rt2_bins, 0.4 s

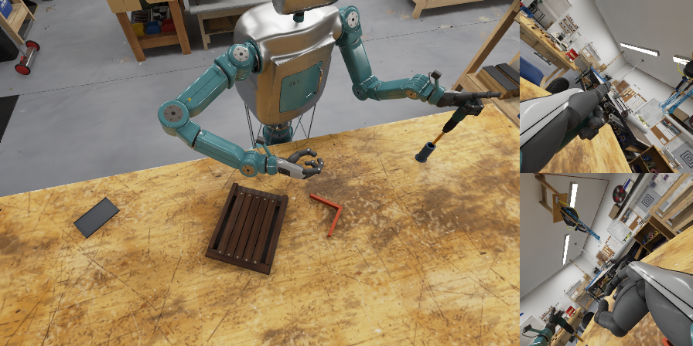R 502 -205 289, 9 99 9, 99 -10 7, 3, tips 18 34 107, 19 60 108, 6 44 74. L 684 284 336, 91 -42 5, -42 -91 1, 0, tips 65 -95 80, 22 -32 65, 5 -29 64. Base. Camera 828 -614 961, -47 27 -84, 54 84 -3

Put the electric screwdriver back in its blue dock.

0 128 128 128 128 128 128 245 128 128 128 128 128 128 128 128 128 120 144 126 136 123 140 255 128 128 128 128 128 128 128 128 128 128 128 128
